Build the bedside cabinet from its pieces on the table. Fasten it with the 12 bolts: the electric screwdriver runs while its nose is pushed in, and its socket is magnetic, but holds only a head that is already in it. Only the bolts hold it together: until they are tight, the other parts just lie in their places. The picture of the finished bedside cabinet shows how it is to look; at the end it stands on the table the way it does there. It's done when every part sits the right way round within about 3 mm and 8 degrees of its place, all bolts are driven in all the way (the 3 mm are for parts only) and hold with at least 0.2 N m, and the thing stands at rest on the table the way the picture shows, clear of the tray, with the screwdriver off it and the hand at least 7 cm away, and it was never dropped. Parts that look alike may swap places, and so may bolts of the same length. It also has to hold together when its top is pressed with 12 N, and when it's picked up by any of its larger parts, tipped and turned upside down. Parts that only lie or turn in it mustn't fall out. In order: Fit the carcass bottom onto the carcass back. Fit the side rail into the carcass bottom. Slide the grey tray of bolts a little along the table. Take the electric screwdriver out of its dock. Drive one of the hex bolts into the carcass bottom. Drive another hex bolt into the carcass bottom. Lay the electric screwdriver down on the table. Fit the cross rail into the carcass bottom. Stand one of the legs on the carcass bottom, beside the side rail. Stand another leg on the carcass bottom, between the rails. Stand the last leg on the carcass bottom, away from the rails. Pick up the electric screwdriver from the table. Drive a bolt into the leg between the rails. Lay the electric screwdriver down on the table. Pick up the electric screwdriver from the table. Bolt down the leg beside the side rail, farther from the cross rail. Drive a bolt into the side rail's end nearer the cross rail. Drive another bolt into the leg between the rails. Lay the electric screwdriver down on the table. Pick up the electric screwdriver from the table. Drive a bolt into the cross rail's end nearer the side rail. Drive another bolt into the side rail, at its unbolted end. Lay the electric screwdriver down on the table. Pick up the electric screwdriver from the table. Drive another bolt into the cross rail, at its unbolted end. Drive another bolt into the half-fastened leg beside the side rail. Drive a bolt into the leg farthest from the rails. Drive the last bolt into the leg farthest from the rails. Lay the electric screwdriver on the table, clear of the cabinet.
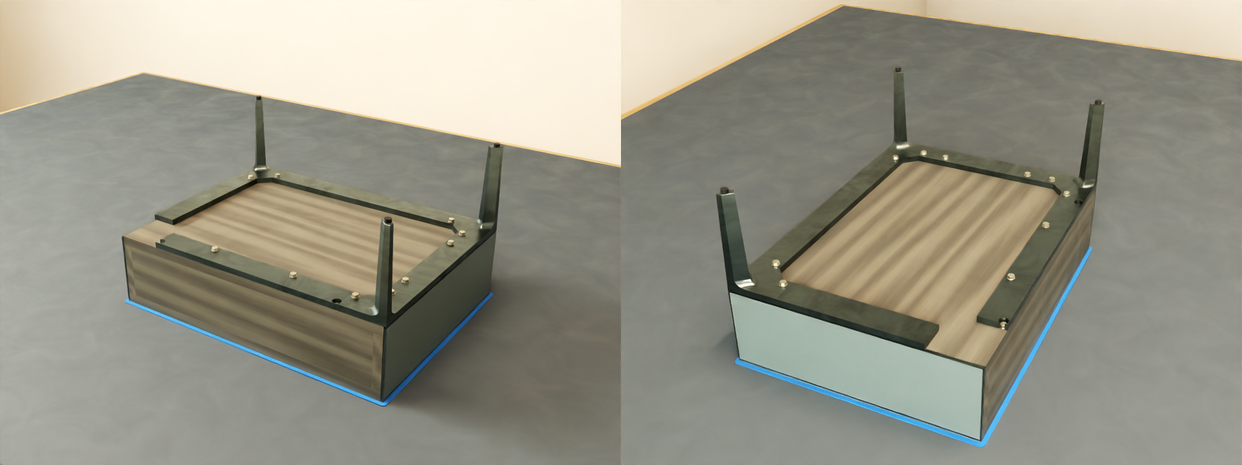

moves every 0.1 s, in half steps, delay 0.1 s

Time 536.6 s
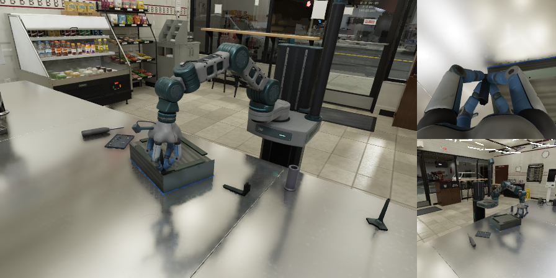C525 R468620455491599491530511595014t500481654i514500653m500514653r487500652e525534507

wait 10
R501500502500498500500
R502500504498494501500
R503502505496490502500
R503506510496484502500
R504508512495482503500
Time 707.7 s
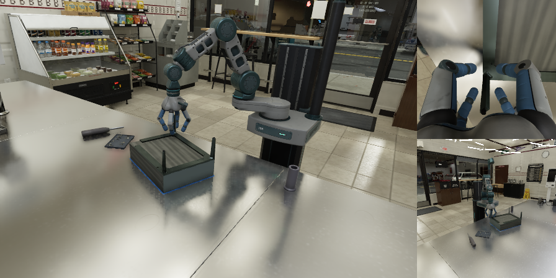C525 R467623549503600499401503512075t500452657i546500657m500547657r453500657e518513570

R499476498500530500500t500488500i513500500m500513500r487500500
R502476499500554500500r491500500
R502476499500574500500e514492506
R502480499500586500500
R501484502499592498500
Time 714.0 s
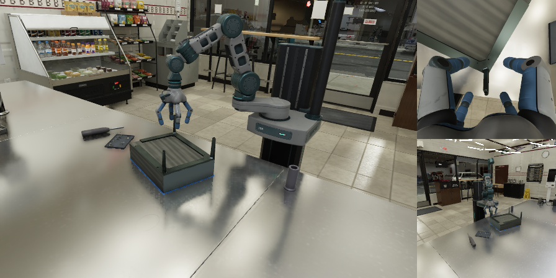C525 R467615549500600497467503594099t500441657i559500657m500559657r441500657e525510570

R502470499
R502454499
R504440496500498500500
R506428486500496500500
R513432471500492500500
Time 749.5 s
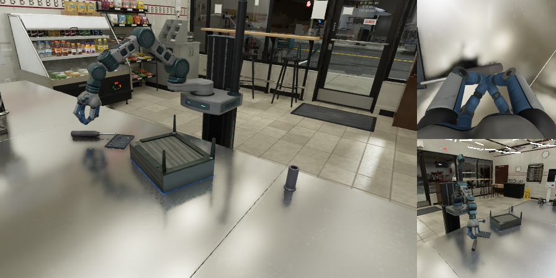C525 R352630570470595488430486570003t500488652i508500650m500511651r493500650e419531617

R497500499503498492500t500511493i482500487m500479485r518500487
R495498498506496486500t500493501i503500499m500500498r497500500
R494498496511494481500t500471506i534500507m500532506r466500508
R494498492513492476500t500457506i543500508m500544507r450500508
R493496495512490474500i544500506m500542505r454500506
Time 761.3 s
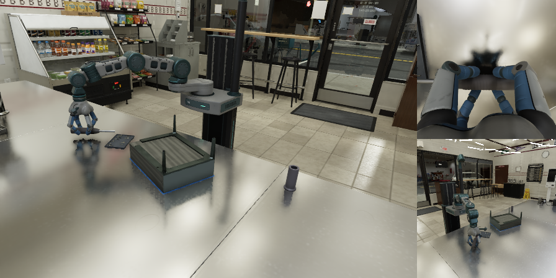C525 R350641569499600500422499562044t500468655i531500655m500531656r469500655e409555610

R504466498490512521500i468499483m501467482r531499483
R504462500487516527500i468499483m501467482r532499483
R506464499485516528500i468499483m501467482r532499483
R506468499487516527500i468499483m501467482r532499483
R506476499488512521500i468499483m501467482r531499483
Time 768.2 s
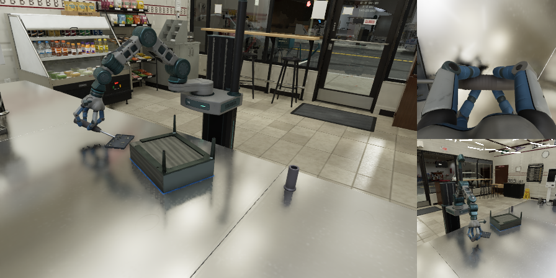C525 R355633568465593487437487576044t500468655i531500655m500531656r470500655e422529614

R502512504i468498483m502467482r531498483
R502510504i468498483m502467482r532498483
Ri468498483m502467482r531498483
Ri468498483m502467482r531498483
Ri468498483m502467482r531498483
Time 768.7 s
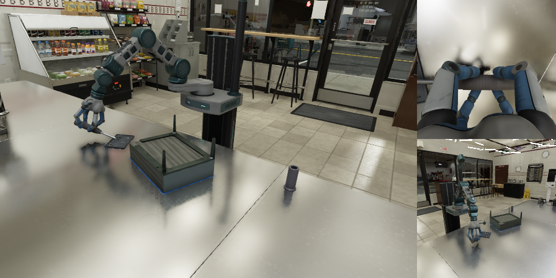C525 R355636568466593487437487576044t500468655i531500655m500531656r470500655e421530613

Ri468498482m502467482r531498483
Ri468498482m502467482r531498483
Ri468498483m502467482r531498483
Ri468498483m502467482r531498483
Ri468498483m502467482r531498483
Ri468498483m502467482r531498483
Ri468498483m502467482r531498483
Ri468498482m502467482r531498483
Ri468498482m502467482r531498483
Ri468498482m502467482r531498483
Ri468498482m502467482r531498483
R501498497i468498482m502467482r531498483
R504496494i468498482m502467482r531498483
R506496495i468498482m502467482r531498483
R507498496i468498482m502467482r531498483
R507498496i468498482m502467482r531498483
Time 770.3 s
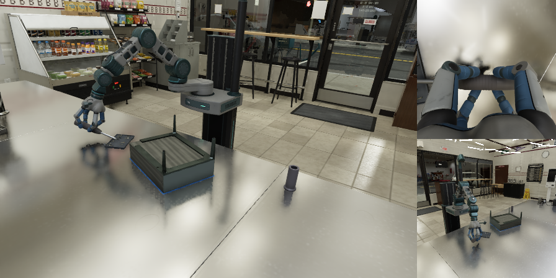C525 R356635568466593487437487576044t500468655i531500655m500531656r470500655e422530613

R506496495i468498482m502467482r531498483
R506498495i468498482m502467482r531498483
R506500495i468498482m502467482r531498483
R506498495i468498482m502467482r531498483
R507496496500498500500i468498482m502467482r531498483
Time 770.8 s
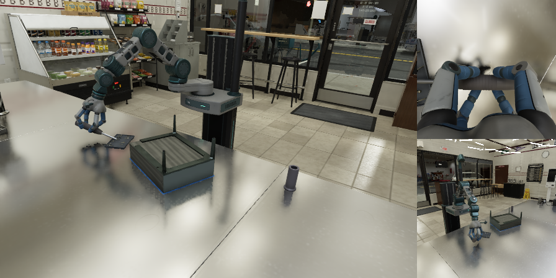C525 R358635566465593487437487576044t500468655i531500655m500531656r470500655e423530612

R510498497i468498482m502467482r531498483
R508498498500498500500i468498482m502467482r531498483
R505498497500498500500i468498482m502467482r531498483
Ri468498482m502467482r531498483
Ri468498482m502467482r531498483
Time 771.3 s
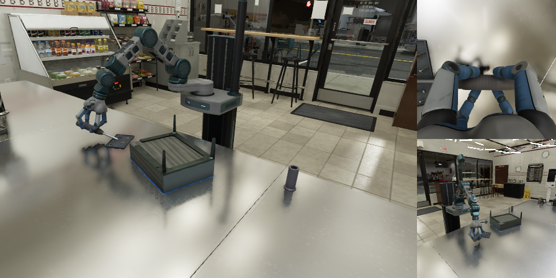C525 R359635565466593486435487575044t500468655i531500655m500531656r470500655e424529612

Ri468498482m502467482r531498483
Ri468498482m502467482r531498483
Ri467498482m502467482r531498483
Ri467498482m502467482r531498483
Ri467498482m502467482r531498483
Ri467498482m502467482r531498483
Ri467498482m502467482r531498483
Ri467498482m502467482r531498483
Ri467498482m502467482r531498483
R503498501i467498482m502467482r531498483
R506500499499500498500i467498482m502467482r531498483
R511502499i467498482m502467482r531498483
R511502499i467498482m503467482r531498483
R513498498i467498482m503467482r531498483
R515498499i467498482m503467482r531498483
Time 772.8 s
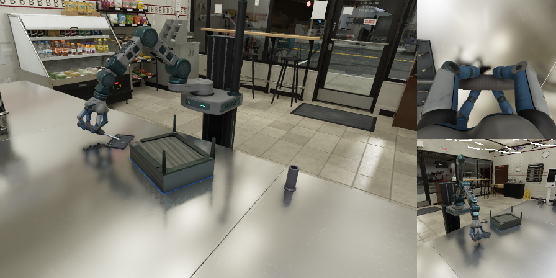C525 R361636565466593486435488575044t500468655i531500655m500531656r470500655e424529611

R513498500i467498482m503467482r531498483
R506498499499500498500i467498482m503467482r531498483
Ri467498482m503467482r531498483
R499498503502500499500i467498482m503468482r531498483
R501498502i467498482m503468482r531498483
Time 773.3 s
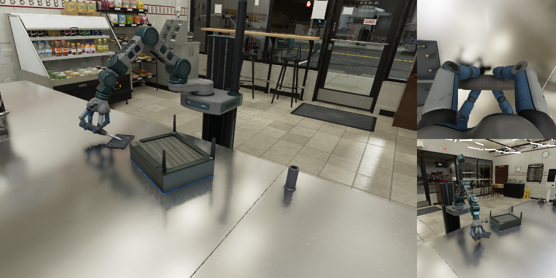C525 R363636565467593486435489575044t500468655i531500655m500531656r470500655e425528611

R502498499i467498482m503468482r531498483
Ri467498482m503468482r531498483
Ri467498482m503468482r531498483
Ri467498482m503468483r531498484
Ri467498482m503468483r531498484
Ri467498482m503468483r531498484
Ri467498482m503468482r531498483
Ri467498481m503468482r531498483
Ri467498481m503468482r531498483
Ri467498482m503468483r531498484
Ri467498482m503468483r531498484
R507498501i467498482m503468483r531498484
R512498501499500503500i467498481m503468482r531498483
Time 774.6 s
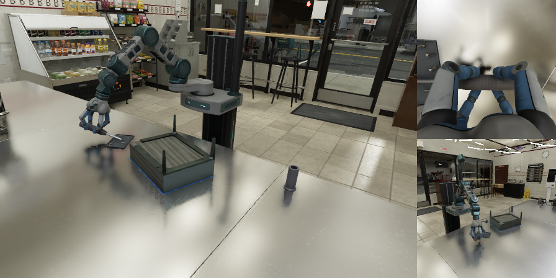C525 R363636565467594486435488575044t500468655i531500655m500531655r470500655e425528611

R515498499i467498481m503468482r531498483
R513498500500500500500i467498482m503468483r531498484
R512498501i467498482m503468483r531498484
R511498499i467498482m503468483r531498484
R508498498i467498481m503468482r531498483
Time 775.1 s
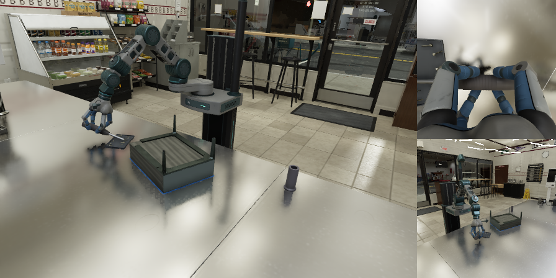C525 R367636565467593486435488575044t500468655i531500655m500531655r470500655e427527611

Ri467498481m503468482r531498483
Ri467498482m503468483r531498484
Ri467498482m503468483r531498484
Ri467498482m503468483r531498484
Ri467498481m503468482r531498483
Ri467498481m503468482r531498483
Ri467498482m503468483r531498484
Ri467498482m503468483r531497484
Ri467498482m503468483r531497484
Ri467498481m503468482r531497483
Ri467498481m503468482r531497483
Ri467498482m503468483r530497484
R503498501i467498482m503468483r530497484
R506498499500498500500i467497482m503468483r530497484
R509496500i467497481m503468482r531497483
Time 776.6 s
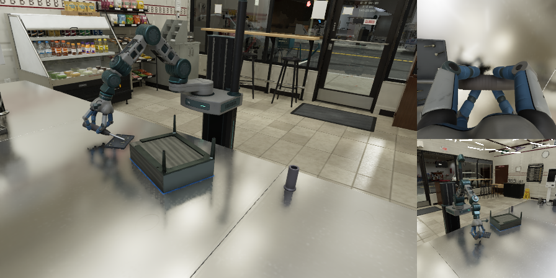C525 R368636565467593486435488575044t500468655i531500655m500531655r470500655e428526611

R509496500i467497481m503468482r531497483
R510496502i467497482m503468483r530497484
R512492501500500504500i467497482m503468483r530497484
R509490500i467497482m503468483r531497484
Ri467497481m503468482r531497483
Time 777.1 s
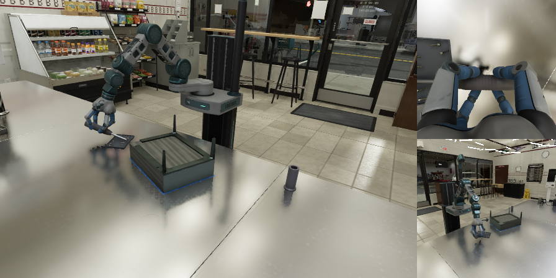C525 R370634565465593486435487574044t500468655i531500655m500531655r470500655e430524611

Ri467497481m503468482r531497483
Ri467497482m503468483r531497484
Ri467497482m503468483r530497484
Ri467497482m503468483r530497484
Ri467497482m503468483r531497484
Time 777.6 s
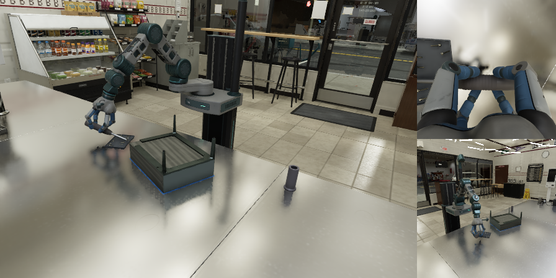C525 R370635565465593486435486574044t500468655i531500655m500531655r470500655e430524611

Ri467497482m503468483r531497484
Ri467497482m503468483r531497484
Ri467497481m503468482r531497483
Ri467497481m503468482r531497483
Ri467497482m503468483r530497484
Ri467497482m503468483r530497484
Ri467497482m503468483r531497484
Ri467497482m503468483r531497484
R503498501i467497482m503468483r531497484
Ri467497481m503468482r530497483
Ri467497481m503468482r530497483
Ri467497482m503468483r530497484
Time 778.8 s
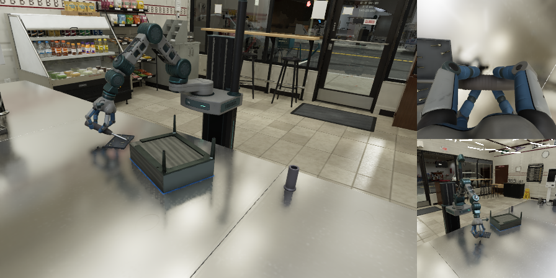C525 R370635565465593486435486575044t500468655i531500655m500531655r470500655e430524611

Ri467497482m503468483r530497484
Ri467497482m503468483r530497484
Ri467497482m503468483r530497484
Ri467497481m503468483r530497484
R503498501i467497481m503468483r530497484
Ri467497481m503468483r530497484
Ri467497482m503468483r530497484
Ri467497482m503468483r530497484
Ri466497481m503468483r530497484
Ri466497481m503468483r530497484
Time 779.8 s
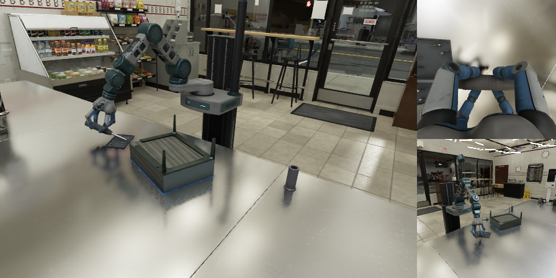C525 R370635565465593486435486575044t500468655i531500655m500531655r470500655e430524611

Ri466497481m503468483r530497484
Ri467497481m503468483r530497484
Ri466497481m503468483r530497484
Ri466497481m503468483r530497484
Ri466497481m503468483r530497484
Ri466497481m503468483r530497484
Ri466497481m503469483r530497484
Ri466497481m503469483r530497484
Ri466497481m503469483r530497484
Ri466497481m503469483r530497484
Ri466497481m503469483r530497484
Ri466497481m503469483r530497484
Ri466497481m503469483r530497484
Ri466497481m503469483r530497484
Ri466497481m503469483r530497484
Ri466497481m503469483r530497484
Ri466497481m503469483r530497484
Ri466497481m503469483r530497484
Ri466497481m503469483r530497484
Ri466497481m503469483r530497484
Ri466497481m503469483r530497484
Ri466497481m503469483r530497484
Ri466497481m503469483r530497484
R502498499i466497481m503469483r530497484
Ri466497481m503469483r530497484
Ri466497481m503469483r530497484
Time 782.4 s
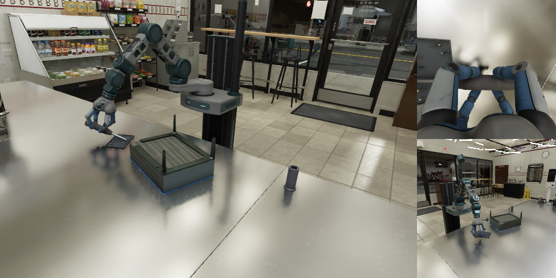C525 R370635565465593486435486575044t500468655i531500655m500531655r470500655e430524611

Ri466497481m503469483r530497484
Ri466497481m503469483r530497484
Ri466497481m503469483r530497484
Ri466497481m503469483r530497484
Ri466497481m503469483r530497484
Ri466497481m503469483r530497484
Ri466497481m503469483r530497484
Ri466497481m503469483r530497484
Ri466497481m503469483r530497484
Ri466497481m503469483r530497484
Ri466497481m503469483r530497484
Ri466497481m503469483r530497484
R502498499502502499500i466497481m503469484r530497484
R502498499509504500500i466497481m503469484r530497484
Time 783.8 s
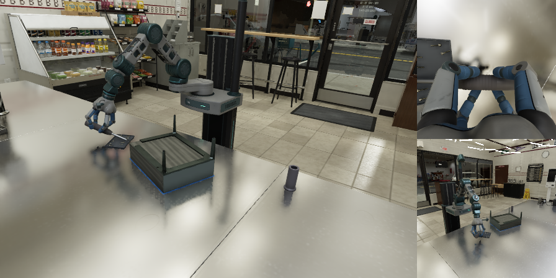C525 R370635565465593486435486575044t500468655i531500655m500531655r470500655e430524611

R502498499515504499500i466497481m503469484r530497484
R502498499517506498500i466497481m503469483r530497484
R502500499517506498500i466497481m503469483r530497484
R502500499517506498500i466497481m503469484r530497484
R504498498513504498500i466497481m503469484r530497484
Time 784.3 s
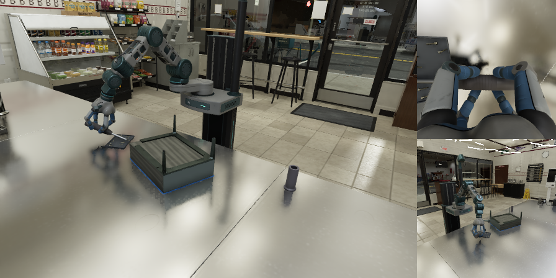C525 R370635565466594502438476575044t500468655i531500655m500531655r470500655e432529604

R504498500506504499500i466497481m503469484r530497484
Ri466497481m503469484r530496484
Ri466497481m503469484r530496484
Ri466497481m503469484r530496484
Ri466497481m503469484r530496484
Ri466497481m503469484r530496484
Ri466497481m503469484r530496484
Ri466497481m503469484r530496484
Ri466497481m503469484r530496484
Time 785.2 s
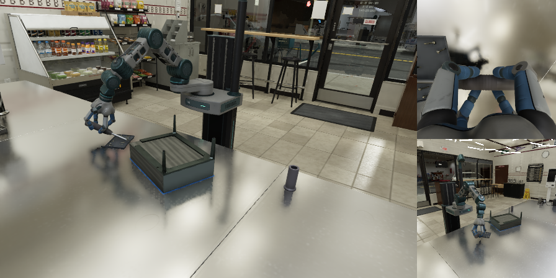C525 R370635565466594505440474576044t500468655i531500655m500531655r470500655e432529602

Ri466497481m503469484r530496484
Ri466497481m503469484r530496484
Ri466497481m503469484r530496484
Ri466497480m503469483r530496483
Ri466497480m503469483r530496483
R502498499i466497481m503469484r530496484
Ri466496481m503469484r530496484
R501498502496498500500i466496481m503469484r530496484
R501498502487496502500i466496481m503469484r530496484
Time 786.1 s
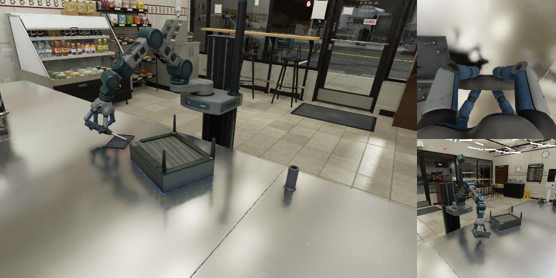C525 R370635565466594504439475575044t500468655i531500655m500531655r470500655e432529603

R502498504482494500500i466496481m503469484r530496484
R501498502480492501500i466496481m503469484r530496484
R499498503480492501500i466496481m503469484r530496484
R501496502480492501500i466496481m503469484r530496484
R502496504487494500500i466496481m503469484r530496484
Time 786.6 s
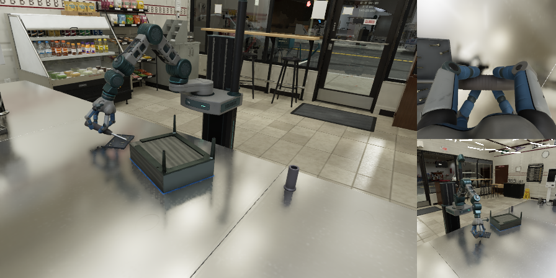C525 R370635565465592485435487574044t500468655i531500655m500531655r470500655e430524611

R501498502493498499500i466496481m503469484r530496484
Ri466496481m503469484r530496484
Ri466496481m503469484r530496484
Ri466496481m503469484r530496484
Ri466496481m504469484r530496484
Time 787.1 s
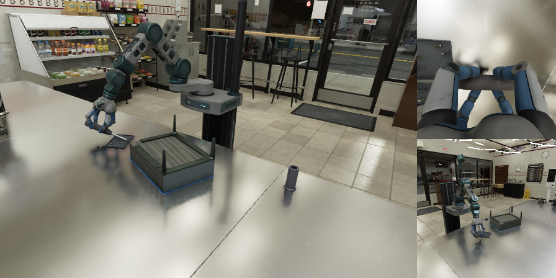C525 R370635565465592482434489574044t500468655i531500655m500531655r470500655e430524612

Ri466496481m504469484r530496484
Ri466496481m504469484r530496484
Ri466496481m504469484r530496484
Ri466496481m504469484r530496484
Ri466496481m504469484r530496484
Ri466496481m504469484r530496484
Ri466496481m504469484r530496484
R501498502i466496481m504469484r530496484
R502498504i466496481m504469484r530496484
R501498506498498501500i466496481m504469484r530496484
